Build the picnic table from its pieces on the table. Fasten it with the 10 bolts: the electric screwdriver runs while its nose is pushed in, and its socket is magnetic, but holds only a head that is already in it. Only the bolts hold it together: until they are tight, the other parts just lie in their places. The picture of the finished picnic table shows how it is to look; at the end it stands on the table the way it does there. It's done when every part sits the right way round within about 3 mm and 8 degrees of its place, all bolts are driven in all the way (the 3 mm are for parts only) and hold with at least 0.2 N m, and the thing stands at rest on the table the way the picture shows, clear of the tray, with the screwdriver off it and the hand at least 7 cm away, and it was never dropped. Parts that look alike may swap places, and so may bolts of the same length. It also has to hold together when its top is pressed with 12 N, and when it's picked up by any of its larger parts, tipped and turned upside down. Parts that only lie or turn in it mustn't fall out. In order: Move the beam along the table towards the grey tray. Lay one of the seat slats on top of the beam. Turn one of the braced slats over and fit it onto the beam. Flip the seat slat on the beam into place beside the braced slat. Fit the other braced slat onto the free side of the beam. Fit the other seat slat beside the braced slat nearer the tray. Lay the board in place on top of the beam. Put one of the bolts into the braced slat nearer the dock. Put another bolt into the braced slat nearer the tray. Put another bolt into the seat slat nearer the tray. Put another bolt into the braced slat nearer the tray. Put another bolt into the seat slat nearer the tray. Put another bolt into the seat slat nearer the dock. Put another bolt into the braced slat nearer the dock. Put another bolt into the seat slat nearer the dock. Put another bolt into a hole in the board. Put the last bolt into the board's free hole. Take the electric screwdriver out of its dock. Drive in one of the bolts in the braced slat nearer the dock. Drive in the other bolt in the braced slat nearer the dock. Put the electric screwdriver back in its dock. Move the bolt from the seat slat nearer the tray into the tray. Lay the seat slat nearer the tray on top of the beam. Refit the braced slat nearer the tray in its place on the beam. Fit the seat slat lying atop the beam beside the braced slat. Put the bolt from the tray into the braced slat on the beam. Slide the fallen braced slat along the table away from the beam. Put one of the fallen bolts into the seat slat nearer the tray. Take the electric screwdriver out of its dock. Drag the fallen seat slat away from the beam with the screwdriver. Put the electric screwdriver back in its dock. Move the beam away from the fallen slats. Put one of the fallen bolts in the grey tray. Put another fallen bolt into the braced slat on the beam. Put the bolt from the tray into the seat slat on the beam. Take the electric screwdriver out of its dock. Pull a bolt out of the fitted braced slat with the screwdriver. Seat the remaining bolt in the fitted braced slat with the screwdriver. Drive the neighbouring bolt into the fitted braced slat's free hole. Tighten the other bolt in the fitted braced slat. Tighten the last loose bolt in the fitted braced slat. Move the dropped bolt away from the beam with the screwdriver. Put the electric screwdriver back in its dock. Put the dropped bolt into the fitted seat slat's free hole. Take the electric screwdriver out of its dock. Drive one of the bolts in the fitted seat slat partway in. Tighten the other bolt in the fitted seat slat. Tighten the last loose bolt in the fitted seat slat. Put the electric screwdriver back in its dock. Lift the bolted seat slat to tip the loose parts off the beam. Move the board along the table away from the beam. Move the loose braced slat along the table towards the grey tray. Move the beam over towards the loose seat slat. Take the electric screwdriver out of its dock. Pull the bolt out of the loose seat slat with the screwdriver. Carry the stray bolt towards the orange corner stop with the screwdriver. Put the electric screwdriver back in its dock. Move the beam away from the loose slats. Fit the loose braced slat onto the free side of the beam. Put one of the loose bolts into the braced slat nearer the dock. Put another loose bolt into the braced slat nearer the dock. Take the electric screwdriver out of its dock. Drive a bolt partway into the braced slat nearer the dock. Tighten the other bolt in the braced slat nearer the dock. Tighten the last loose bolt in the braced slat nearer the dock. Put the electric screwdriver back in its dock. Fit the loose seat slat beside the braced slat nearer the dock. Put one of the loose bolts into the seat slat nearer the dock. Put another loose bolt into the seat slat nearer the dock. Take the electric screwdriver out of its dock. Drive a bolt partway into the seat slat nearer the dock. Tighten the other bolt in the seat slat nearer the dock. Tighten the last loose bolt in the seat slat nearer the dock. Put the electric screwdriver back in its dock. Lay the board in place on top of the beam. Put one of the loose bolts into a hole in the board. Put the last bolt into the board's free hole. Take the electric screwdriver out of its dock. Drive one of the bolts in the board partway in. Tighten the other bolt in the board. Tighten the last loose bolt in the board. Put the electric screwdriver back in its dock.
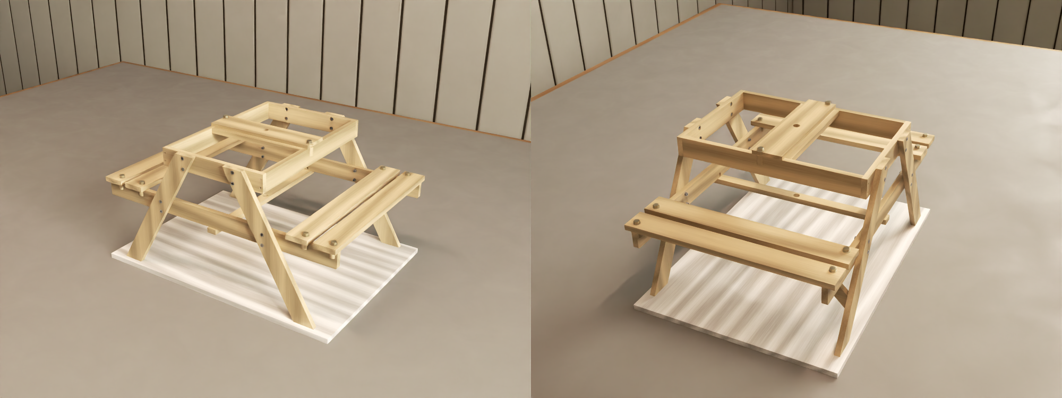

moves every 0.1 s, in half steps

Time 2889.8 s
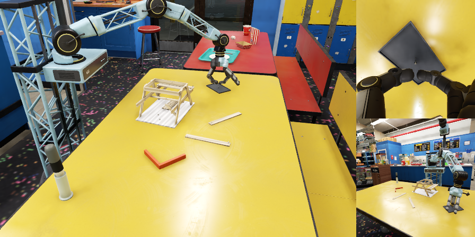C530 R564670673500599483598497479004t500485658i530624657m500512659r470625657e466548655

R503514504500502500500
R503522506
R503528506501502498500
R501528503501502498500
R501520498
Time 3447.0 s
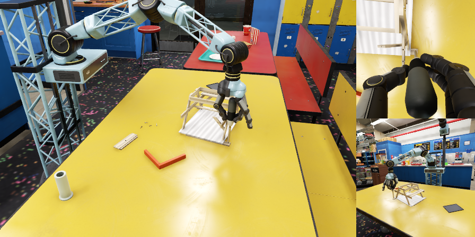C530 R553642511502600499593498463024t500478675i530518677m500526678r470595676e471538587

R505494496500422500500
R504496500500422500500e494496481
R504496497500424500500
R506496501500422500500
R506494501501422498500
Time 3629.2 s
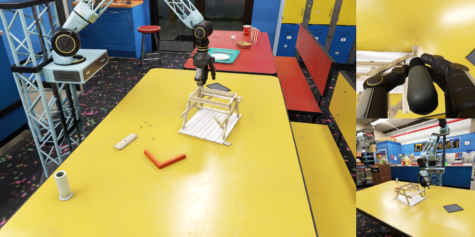C530 R530638601503600506546494589023t500479675i530519678m500525678r470595676e444496628

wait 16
Rt500523490
hold
hold
hold
hold
hold
hold
hold
hold
hold
hold
Rm500480492
hold
hold
hold
Ri500480491
hold
hold
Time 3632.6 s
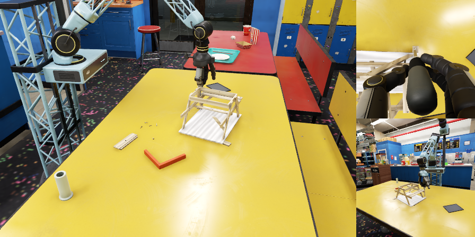C530 R530638601503600506546494589023t500478675i530519678m500525678r470595676e444496628

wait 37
Rm500480493
hold
hold
hold
hold
hold
hold
hold
hold
hold
hold
hold
R498500499
R496502503
R497504505501500503500
R496506507
R495506504
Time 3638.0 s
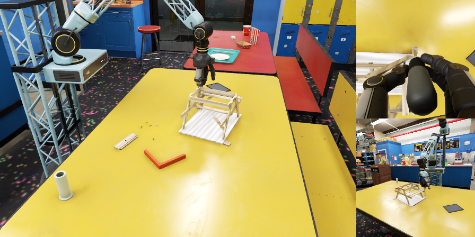C530 R530639602502600506546494589023t500478675i530519678m500525678r470595676e445496628

R496502503
hold
hold
hold
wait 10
R501498498
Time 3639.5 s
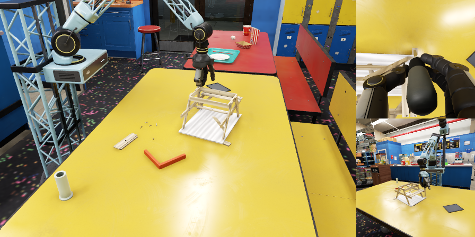C530 R529640602502600506546494589023t500478675i530519678m500525678r470595676e445497628

hold
hold
hold
hold
hold
hold
Ri500479491
hold
hold
hold
hold
hold
hold
hold
hold
hold
hold
hold
hold
hold
hold
hold
Rm500481493
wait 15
Ri500479490
hold
hold
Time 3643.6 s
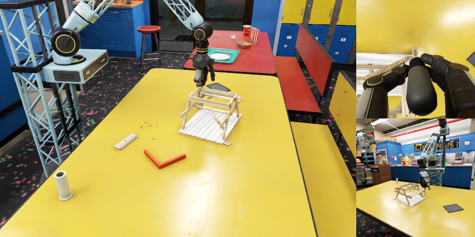C530 R530640602502600506546494589023t500478675i530519678m500525678r470595676e445497628

hold
hold
Ri500479491
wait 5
R499496502
R499494502497500501500
hold
hold
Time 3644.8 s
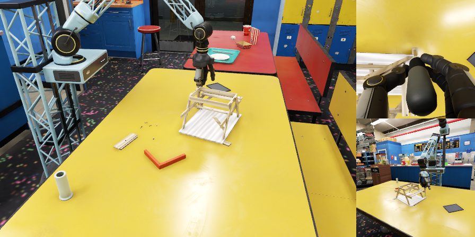C530 R529640602501600505546495589023t500478675i530519677m500525678r470595676e445497629

hold
hold
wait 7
R500500500
hold
hold
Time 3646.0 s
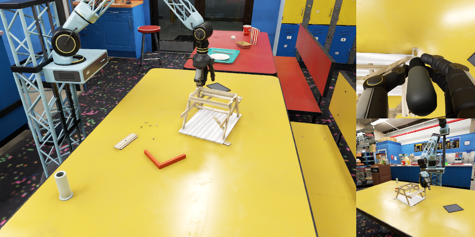C530 R530640602501600505546495589023t500478675i530519677m500525678r470595676e445497629

hold
hold
hold
hold
hold
hold
hold
hold
hold
R501498498
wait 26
R500500500
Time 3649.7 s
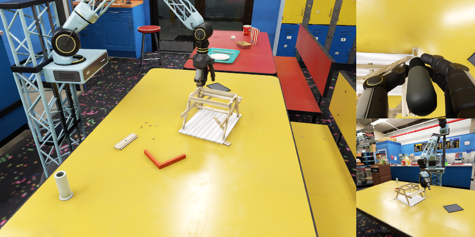C530 R530640602501600505546495589023t500478675i530519677m500525678r470595676e445497629

hold
R500500500
R500500500
R498500499500504500500
R496498498500518500500
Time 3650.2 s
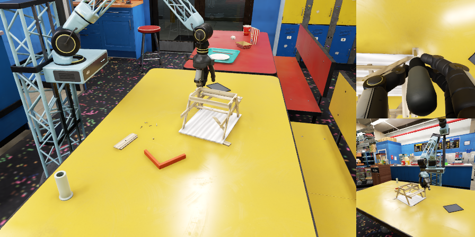C530 R530641602502600504549495587023t500478675i530519677m500525678r470595676e445497629

R496498498500532500500
R496498498500536500500e498504521
R496498498500536500500
R495498497500536500500
R495498497500536500500
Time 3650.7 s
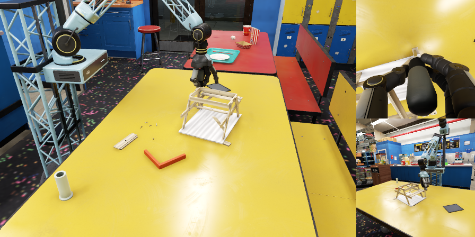C530 R529641601503600503575495566023t500478675i530519677m500525678r470595676e445498634

R495498497500538500500
R496498498500528500500
R500498500500498500500e503502504
R502500501500474500500
R504498502500464500500
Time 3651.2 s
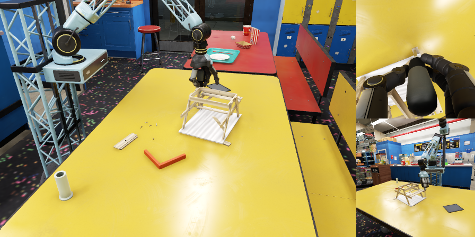C530 R529641601503600503577495564023t500478675i530519677m500525678r470595676e445498635

R504498502500462500500
R504498502502462501500
R504498502502464501500
R504498502500464500500e502500488
R504498502500464500500
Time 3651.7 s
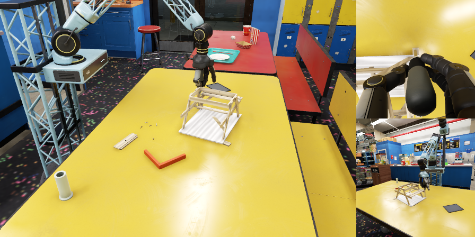C530 R530641602502600504550495587023t500478675i530519677m500525678r470595676e445498630

R502498505501464498500
R501498503501464498500
R501498503500464500500
R503498504500464500500
R502498505500464500500e503502490
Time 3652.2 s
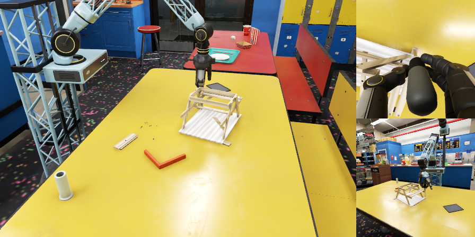C530 R530641603501600505518495598023t500478675i530519677m500525678r470595676e445497625

R501498503500464500500
R502498505502464501500
R501500503502472501500
R500500500500500500500
R499500497500526500500
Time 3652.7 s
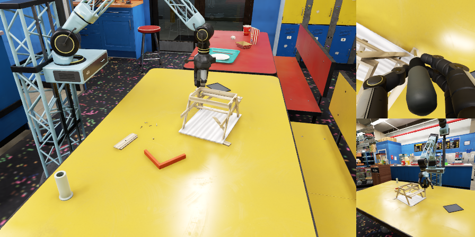C530 R530641603499600505498495600023t500478675i530519677m500525678r470595676e446497623

R499500497500536500500
R498500495500538500500
R497500496500538500500e500504521
R497498496500538500500
R496496495500536500500
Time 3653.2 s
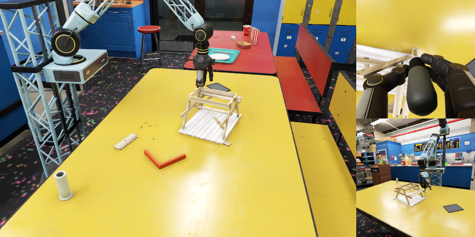C530 R530641602501600505536495593023t500478675i530519677m500525678r470595676e446497627

R497496496500532500500
R499496497500518500500
hold
hold
hold
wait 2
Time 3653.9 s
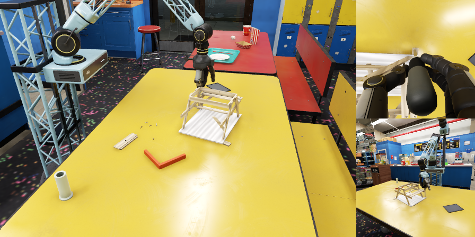C530 R530641602502600504546495589023t500478675i530519677m500525678r470595676e445498629

hold
hold
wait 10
R498494499
hold
R500492500
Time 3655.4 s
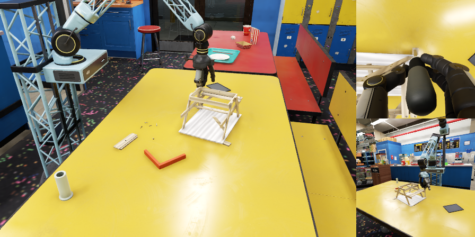C530 R530641602502600505546495589023t500478675i530519677m500525678r470595676e445497629

hold
hold
hold
hold
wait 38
Rm500482494
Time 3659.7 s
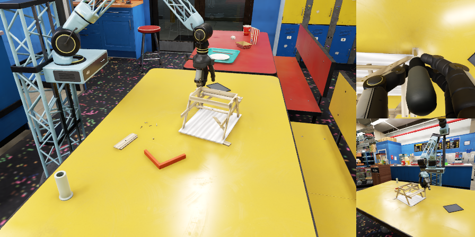C530 R530641602502600504546495589023t500478675i530519677m500525678r470595676e445497629

R498496499502496501500
R501496503502470501500
R503496504500442500500t500524489e501498480
R503496506500428500500
R502496508500426500500
